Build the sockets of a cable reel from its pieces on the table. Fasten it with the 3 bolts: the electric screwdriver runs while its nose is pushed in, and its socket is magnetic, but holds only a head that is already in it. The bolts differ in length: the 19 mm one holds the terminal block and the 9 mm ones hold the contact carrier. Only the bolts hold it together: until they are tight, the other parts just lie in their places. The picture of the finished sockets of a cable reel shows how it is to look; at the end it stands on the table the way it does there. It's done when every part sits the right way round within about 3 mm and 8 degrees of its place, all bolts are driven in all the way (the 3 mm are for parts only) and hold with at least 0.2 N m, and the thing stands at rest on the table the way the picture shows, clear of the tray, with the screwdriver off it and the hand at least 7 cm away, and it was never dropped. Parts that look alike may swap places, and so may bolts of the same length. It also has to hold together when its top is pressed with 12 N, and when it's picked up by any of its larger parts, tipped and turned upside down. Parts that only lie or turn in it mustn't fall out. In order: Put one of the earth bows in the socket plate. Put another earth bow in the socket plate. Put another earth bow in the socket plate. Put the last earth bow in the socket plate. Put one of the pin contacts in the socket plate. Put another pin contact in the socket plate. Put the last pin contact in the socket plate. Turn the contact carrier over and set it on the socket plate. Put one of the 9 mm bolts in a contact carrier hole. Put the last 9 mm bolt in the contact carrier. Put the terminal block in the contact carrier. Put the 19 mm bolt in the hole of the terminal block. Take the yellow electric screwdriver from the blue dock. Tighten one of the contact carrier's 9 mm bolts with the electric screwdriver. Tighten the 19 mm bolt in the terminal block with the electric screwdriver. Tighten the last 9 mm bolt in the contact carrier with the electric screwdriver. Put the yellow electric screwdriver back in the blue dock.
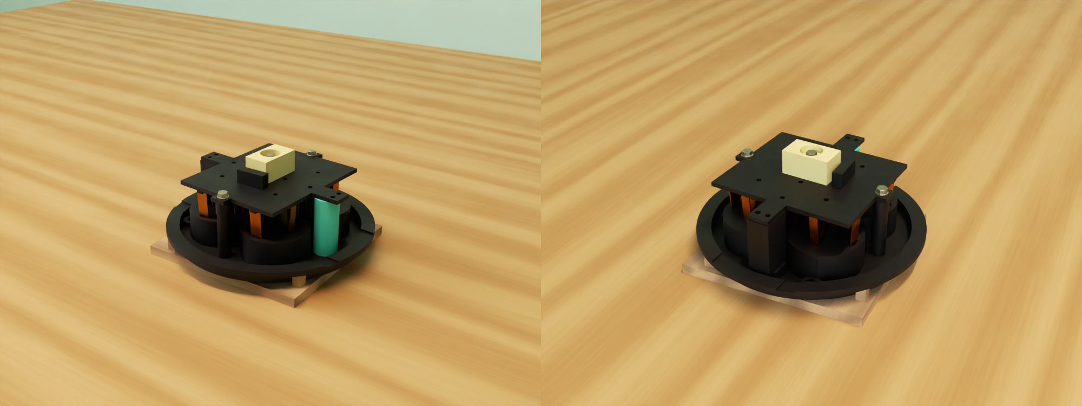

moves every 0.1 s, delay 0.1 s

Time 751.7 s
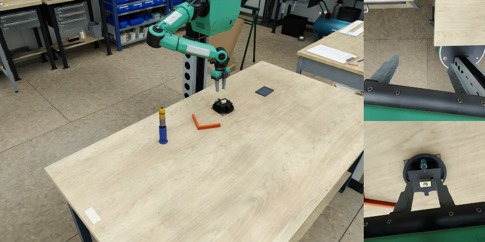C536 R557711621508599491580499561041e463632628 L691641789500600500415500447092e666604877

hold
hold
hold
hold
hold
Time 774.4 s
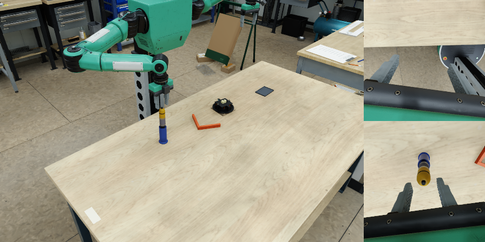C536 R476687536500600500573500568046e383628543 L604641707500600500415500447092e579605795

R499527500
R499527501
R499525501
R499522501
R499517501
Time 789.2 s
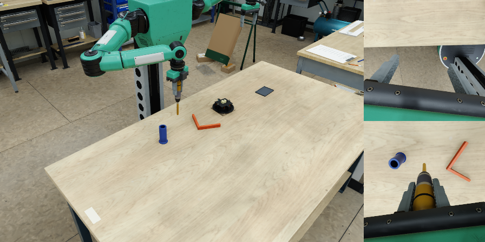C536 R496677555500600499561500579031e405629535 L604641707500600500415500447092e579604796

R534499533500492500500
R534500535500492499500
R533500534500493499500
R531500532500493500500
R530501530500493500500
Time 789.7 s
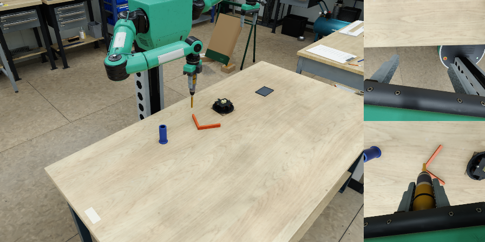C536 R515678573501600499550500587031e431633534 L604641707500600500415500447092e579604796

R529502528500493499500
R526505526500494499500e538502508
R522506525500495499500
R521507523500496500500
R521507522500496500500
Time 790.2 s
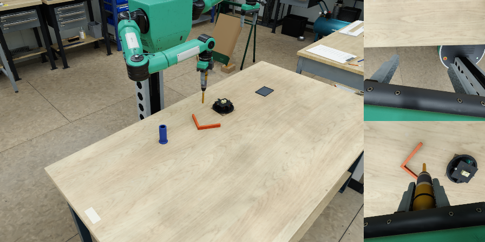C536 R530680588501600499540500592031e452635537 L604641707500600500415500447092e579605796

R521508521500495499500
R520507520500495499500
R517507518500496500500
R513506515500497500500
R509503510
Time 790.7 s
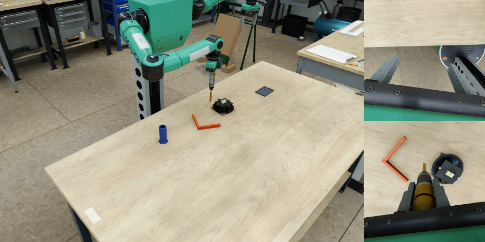C536 R541685599501600499532501595031e467638543 L604641707500600500415500447092e579605796

R505500506
R501499502
hold
hold
R499498500
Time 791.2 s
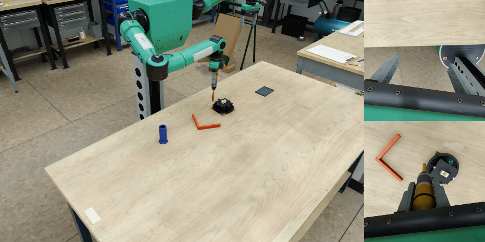C536 R544687602501600499531500595031e470639545 L604641707500600500415500447092e579605796

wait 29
L498499500500500500497
L497502498501499500500
L496506494502498501492
L494512486503497502500
L492517478505495503489
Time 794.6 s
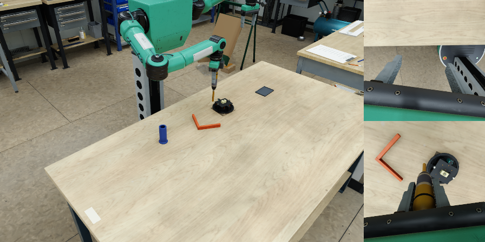C536 R544686602501600499531501595031e470639545 L603643706499600501416500446082e581606794

L489523470507493505500
L488527464508492506488
L486529461509491507500
L485528461508491507489e533540445
L485527462508491507500e525525451
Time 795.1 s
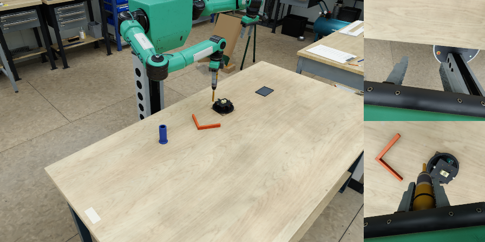C536 R544687602501600499531501595031e471639545 L599656690488598513424499435059e600624773

L485527462508491507489e521514453
L486528462507492508500e518507456
L486529462507492508489e516504457
L486529463507491508500
L485528464506491508491
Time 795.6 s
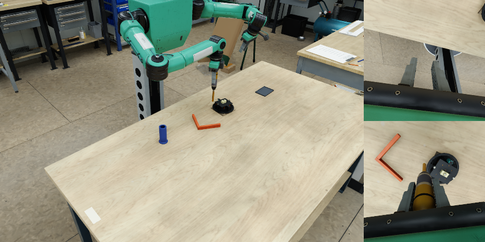C536 R544687602501600499531501595031e470639545 L592671670471593524435500424026e611632749

L483529464505491508500
L482530462505491508493e503521459
L483531460506491509500
L485529460505491509496
L484528460504491509500
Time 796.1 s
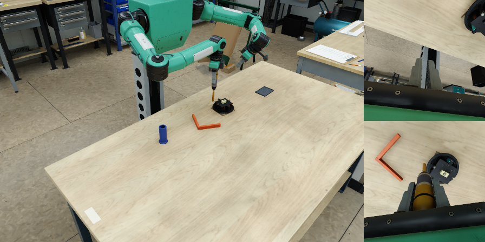C536 R544687602501600499531501595031e471639545 L584687650453583529448500414010e614643727

L485527462504491509495
L486525465504492508500
L488523467503493507500
L489520470502494506500
L490519471502494506500
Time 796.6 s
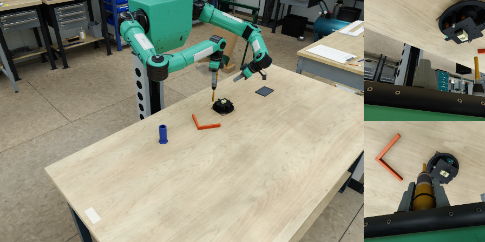C536 R544687602501600499531501595031e471639545 L577702630436572527462500408000e610654708

L490518473501494506500
L490518474501495505500
L489519474501495505500
L490518474502495505500
L492516477501495505500
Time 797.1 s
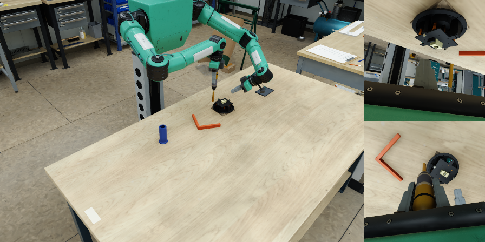C536 R544687602501600499531501595031e471639545 L572712615426563522471500404000e604662694

L493513481501496504500
L494508487500497503500
L496503492500498502500
L498501497
hold
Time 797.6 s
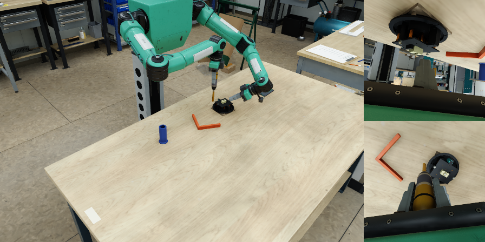C536 R544687602501600499531500595031e471639545 L570719606420557519477500403000e599666686

hold
hold
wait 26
L497500500
L495502501
L494503501
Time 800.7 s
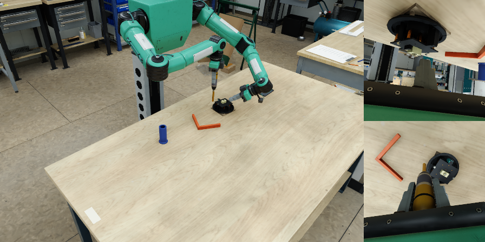C536 R544687602501600499531500595031e471639545 L569719605420557518477500403000e598666685

L495503502
L495502502
L495503502
L495503501
L495503502
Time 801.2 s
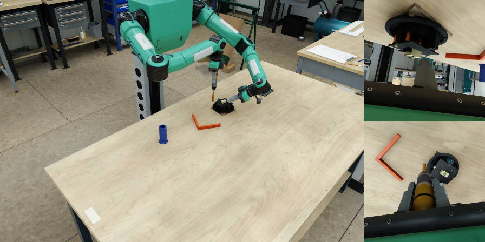C536 R544687602501600499531500595031e471639545 L567721606420557518477500403000e598667686

L495503502
L495503502500500499500
L495503502
L496504502
L497504501
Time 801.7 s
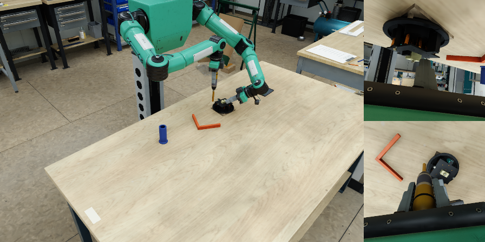C536 R544687602501600499531500595031e471639545 L565723607420558519477500403000e598669687

L498504500
L499503500
L499502501
L499502501
hold
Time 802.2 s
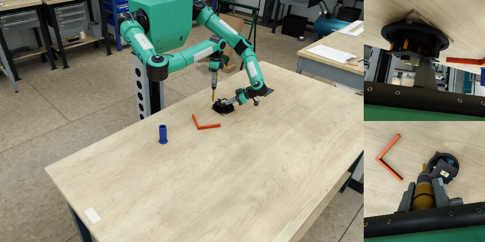C536 R544687602501600499531500595031e471639545 L564725607420558519477500403000e597670686

L500501500
L499499500
hold
hold
hold
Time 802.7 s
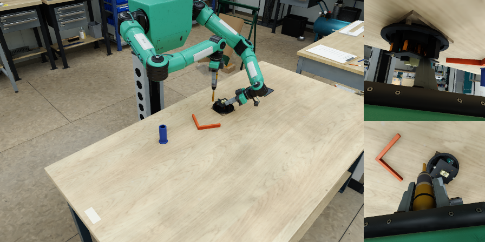C536 R544687602501600499531500595031e471639545 L564726607420557519477500403000e597670686

hold
L499499501
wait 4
L499501500
L499503500
L499505501
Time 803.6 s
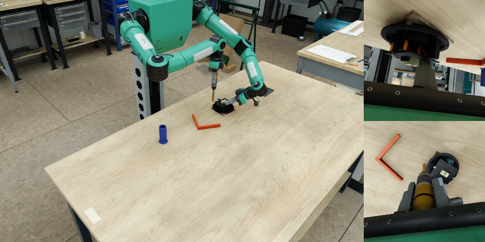C536 R544686602501600499531500595031e471639545 L564726607420557518477500403000e597670686

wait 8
L499504501
hold
L499503501
hold
hold
hold
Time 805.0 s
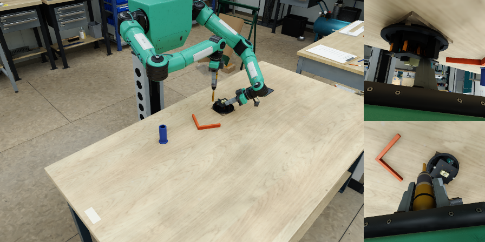C536 R544686602501600499531500595031e471639545 L564726606420557519477500403000e596670686

hold
hold
hold
hold
hold
hold
hold
hold
hold
hold
hold
hold
hold
hold
hold
hold
hold
hold
hold
hold
hold
hold
L498504502
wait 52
R500499501
R502499502
R505499504
R509500507
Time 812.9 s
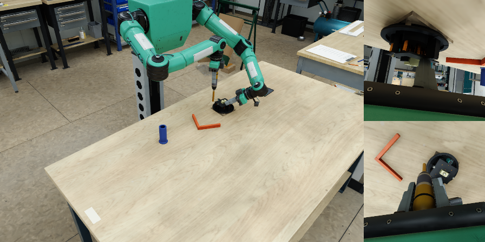C536 R545687602501600499531500595031e471639546 L564726607420557518477499403000e596670686

R511501509499500501500
R513501509
R513501509
R510504508
R507506506
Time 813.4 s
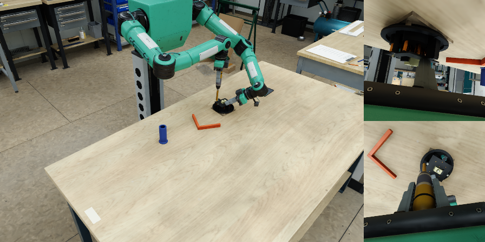C536 R551688607500600498531502595031e478639550 L564726607420557518477499403000e596670686

R504507504
R502507502
R500506501
R500504500
R499502500
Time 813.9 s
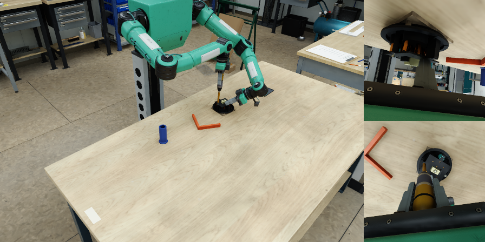C536 R553692608500600498531502595031e480641552 L564726607420557518477499403000e596670686

R499501500
R499500500
R499500500
hold
hold
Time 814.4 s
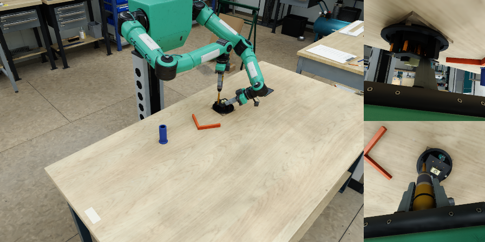C536 R553693608500600498531502595031e480641552 L564726607420557518477499403000e596670686

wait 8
R499499500
R499500500
hold
R499500501
hold
R500500500
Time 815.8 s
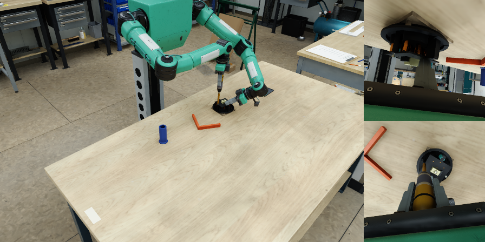C536 R553694608500600498531502595031e480642552 L564726607420557518477499403000e596670686

R499500500
hold
R499500500
hold
R499500500
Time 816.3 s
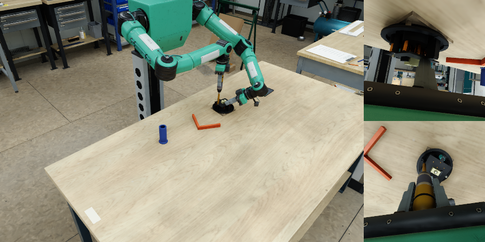C536 R553694608500600498531502595031e480642552 L564726607420557518477499403000e596670686

R499500500
R499500501500500501500
hold
R499499500500500500500
hold
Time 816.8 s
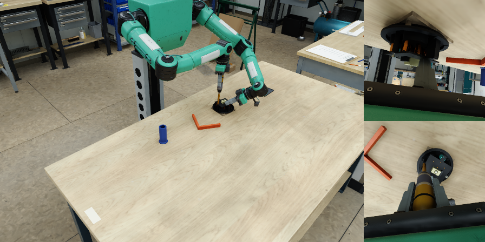C536 R554695608500600497531502595031e481642552 L565726607420557518477499403000e596670686

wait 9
R499500500
hold
R498500500
R498500499501500500500
R498501499
R497500499501500500500
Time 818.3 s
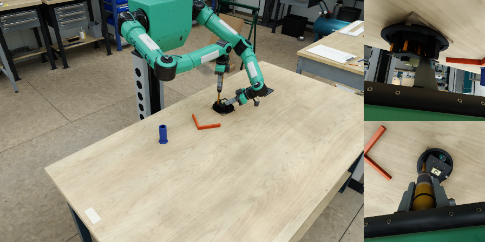C536 R553695607501600499531501595031e480642552 L564726607420557518477499403000e596670686

hold
hold
hold
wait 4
Re502488498
hold
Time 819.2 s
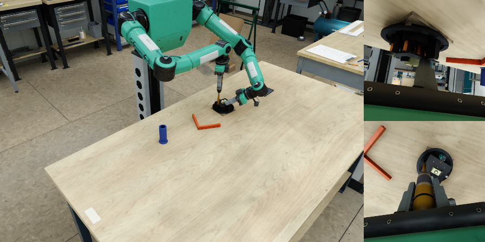C536 R553695607501600499531500595031e479642551 L564726607420557518477499403000e596670686

hold
R498501500
R499503500
R499504500
hold
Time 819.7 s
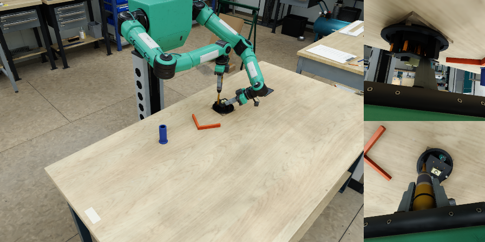C536 R553695607501600499531500595031e479639550 L564726607420557518477499403000e596670686

R498503500
R498504500
hold
R498504500
hold
